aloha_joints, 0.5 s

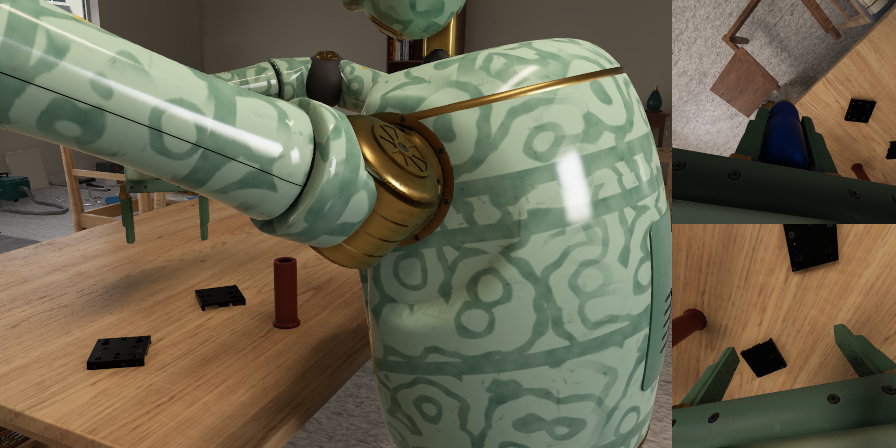R joints 120 9 -108 71 -100 98 -97, 586 -36 163, 0 0 -100, 81 58 0, 106. L joints 147 57 -112 92 -115 131 16, 503 361 321, 0 1 -100, 50 -87 -1, 34. Torso joints 209. Base. Camera -102 699 427, 44 -86 -25, -89 -46 0
[2.570, 0.999, -1.956, 1.614, -2.013, 2.294, 0.272, 0.31, 2.101, 0.163, -1.880, 1.248, -1.739, 1.703, -1.700, 0.96, 0.209, 0.000, 0.000, 0.000]

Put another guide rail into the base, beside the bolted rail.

[2.571, 0.998, -1.955, 1.612, -2.010, 2.296, 0.271, 0.00, 2.101, 0.165, -1.880, 1.250, -1.739, 1.702, -1.700, 0.96, 0.210, 0.000, 0.077, 0.000]
